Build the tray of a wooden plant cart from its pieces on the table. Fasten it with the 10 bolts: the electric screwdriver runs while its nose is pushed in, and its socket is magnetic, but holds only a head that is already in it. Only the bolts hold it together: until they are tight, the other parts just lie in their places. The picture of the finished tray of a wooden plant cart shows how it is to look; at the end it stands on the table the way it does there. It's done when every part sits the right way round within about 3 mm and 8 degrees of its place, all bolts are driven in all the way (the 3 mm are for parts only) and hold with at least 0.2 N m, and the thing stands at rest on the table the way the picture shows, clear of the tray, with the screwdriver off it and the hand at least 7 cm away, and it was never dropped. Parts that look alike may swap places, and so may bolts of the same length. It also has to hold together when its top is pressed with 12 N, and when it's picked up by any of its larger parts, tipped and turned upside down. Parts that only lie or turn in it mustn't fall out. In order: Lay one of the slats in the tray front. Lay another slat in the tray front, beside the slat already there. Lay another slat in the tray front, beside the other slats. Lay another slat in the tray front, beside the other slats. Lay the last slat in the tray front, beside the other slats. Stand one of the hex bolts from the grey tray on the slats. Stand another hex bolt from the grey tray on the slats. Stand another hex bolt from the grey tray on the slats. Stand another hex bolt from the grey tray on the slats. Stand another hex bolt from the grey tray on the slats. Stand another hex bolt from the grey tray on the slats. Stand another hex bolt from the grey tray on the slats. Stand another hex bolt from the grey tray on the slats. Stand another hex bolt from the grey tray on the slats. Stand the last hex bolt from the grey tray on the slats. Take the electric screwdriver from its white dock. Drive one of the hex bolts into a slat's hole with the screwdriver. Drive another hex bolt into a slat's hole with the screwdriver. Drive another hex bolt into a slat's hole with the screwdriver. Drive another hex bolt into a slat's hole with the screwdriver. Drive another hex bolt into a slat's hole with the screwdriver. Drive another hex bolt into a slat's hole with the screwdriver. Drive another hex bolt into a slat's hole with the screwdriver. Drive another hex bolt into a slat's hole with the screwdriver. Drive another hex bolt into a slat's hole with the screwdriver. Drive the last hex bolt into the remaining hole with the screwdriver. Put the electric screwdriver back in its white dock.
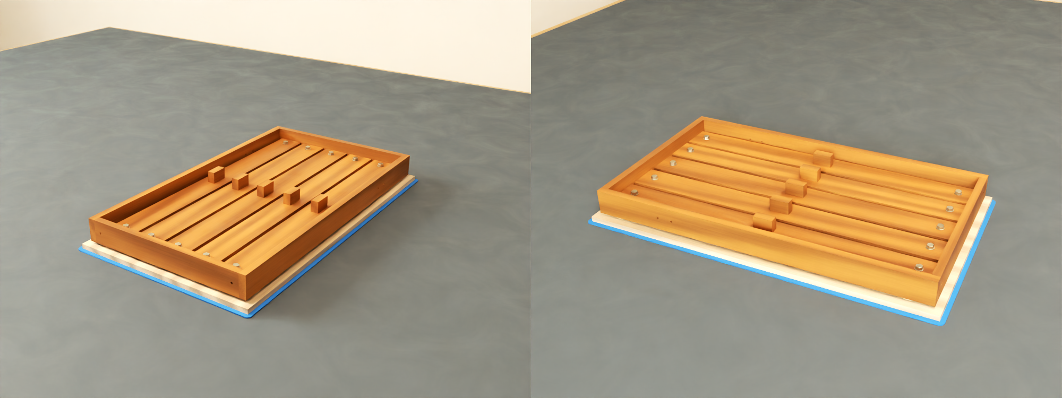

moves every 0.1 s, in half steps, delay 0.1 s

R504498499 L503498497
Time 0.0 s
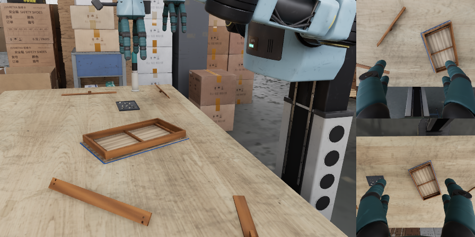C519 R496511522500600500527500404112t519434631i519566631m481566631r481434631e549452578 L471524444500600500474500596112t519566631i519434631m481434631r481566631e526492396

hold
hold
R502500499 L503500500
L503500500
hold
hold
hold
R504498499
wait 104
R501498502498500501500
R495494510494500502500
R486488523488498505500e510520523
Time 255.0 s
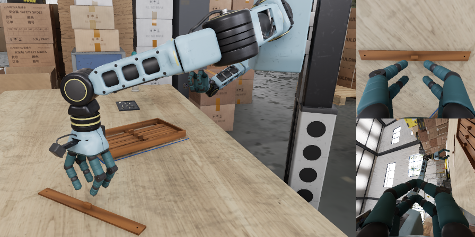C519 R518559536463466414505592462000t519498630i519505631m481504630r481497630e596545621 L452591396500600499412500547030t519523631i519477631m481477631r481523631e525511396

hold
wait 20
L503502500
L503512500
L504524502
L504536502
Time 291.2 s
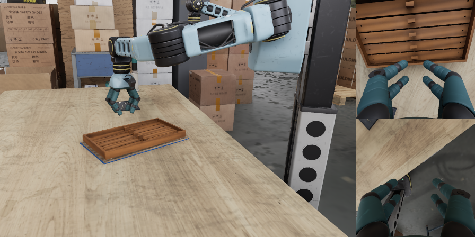C519 R520544618501600500538500593080t519451632i519547632m481547632r481453632e592506636 L453580503501600500415501448029t519522630i519477631m481477631r481523631e496519439

R467600566503550500500t500493500 L538432422500600500500
R467602566503550500500 L539434418499606498500
R469604565501550502500 L541434416499610498500
R469602562503548503500i500501500 L542430415499614498500
R471594558503544503500 L544428414499616498500
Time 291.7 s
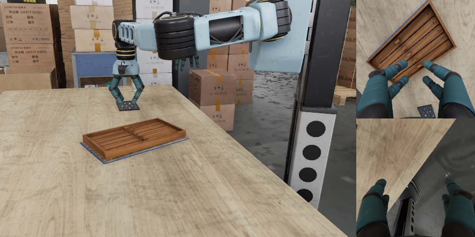C519 R513563631502600499565499576112t519434632i519565631m481566631r481434631e589511636 L459567489500600500400500509029t519522630i519477631m481477631r481523631e500512423

R478576548503536503500t500500499 L544428414499616498500
R485554534503526503500 L542430415499614498500
R493534519503516500500 L541432416499612498500
L540434415499612498500
L540434412499610498500
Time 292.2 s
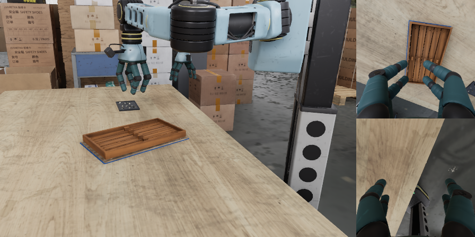C519 R509578640501600499581500559112t519434631i519566631m481566631r481434631e584516634 L467553473499600500435499576029t519522630i519477631m481477631r481523631e509507409

R500500500501502502500 L538436413499610498500
L538440419499604498500
L536444426499596498500
L531454441499578498500
L523466456499558498500
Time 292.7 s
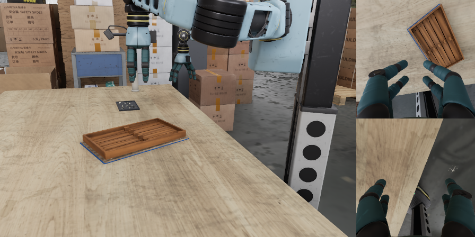C519 R508579641501600500582499557112t519434631i519566631m481566631r481434631e584516634 L474541457499600501500499600029t519522630i519477631m481477631r481523631e521503398

L514480474499536498500
hold
hold
hold
L502498499
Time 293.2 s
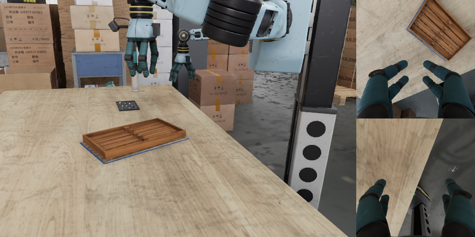C519 R508579641501600500582499557112t519434631i519566631m481566631r481434631e584516634 L477537451500600500526500596029t519522630i519477631m481477631r481523631e525502395

hold
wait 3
B501500503
B506501513
B514503529
B523505546
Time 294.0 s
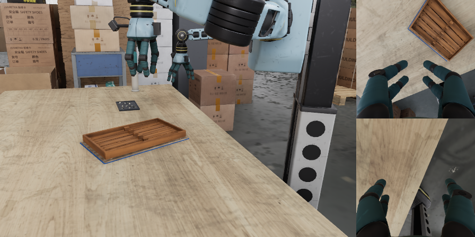C519 R504578639500600500581500559112t519434631i519566631m481566631r481434631e581516634 L477536449500600500524500597029t519522630i519477631m481477631r481523631e525502394

B529507559
B533508567
B534508570
B532507567
B528507559
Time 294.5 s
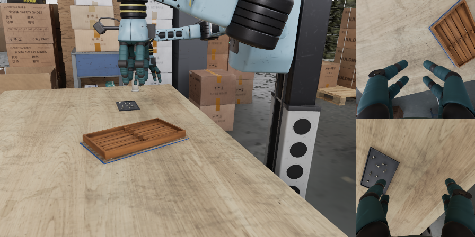C519 R459579615501600500566499576112t519434631i519566631m481566631r481434631e540516629 L475537424500600500502500600029t519522630i519477631m481477631r481523631e535502383

B523505547
R506498500 B515503531
B507501514
hold
hold
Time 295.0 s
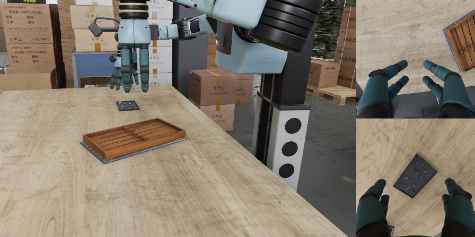C519 R439579598501600501556499583112t519434631i519566631m481566631r481434631e512516620 L478537410500600500490500599029t519522630i519477631m481477631r481523631e544502375

hold
hold
hold
hold
hold
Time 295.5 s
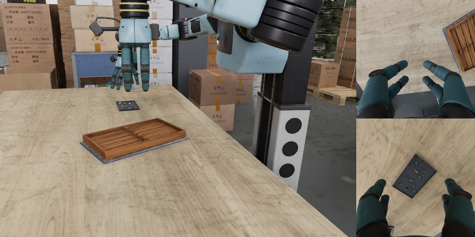C519 R439579598501600501556499583112t519434631i519566631m481566631r481434631e512516620 L478537410500600500490500599029t519522630i519477631m481477631r481523631e543502376

hold
hold
hold
hold
hold
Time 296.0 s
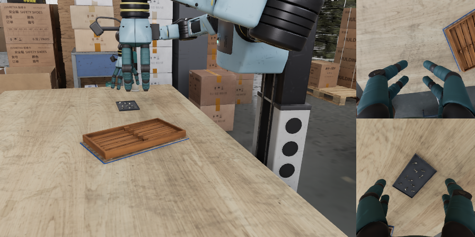C519 R439579598501600501556499583112t519434631i519566631m481566631r481434631e512516620 L478537410500600500490500599029t519522630i519477631m481477631r481523631e543502376

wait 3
R502500499
R500502497
R499508496500498500500
R498514494
R498518494
R499518496
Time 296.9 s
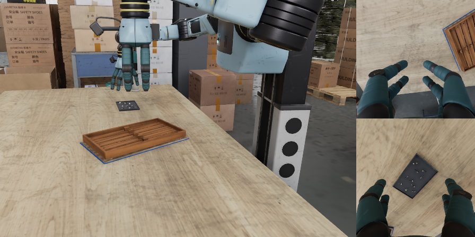C519 R439580598501600501555499583112t519434631i519566631m481566631r481434631e512517620 L478537410500600500490500599029t519522630i519477631m481477631r481523631e543502376

R500516497
hold
hold
hold
hold
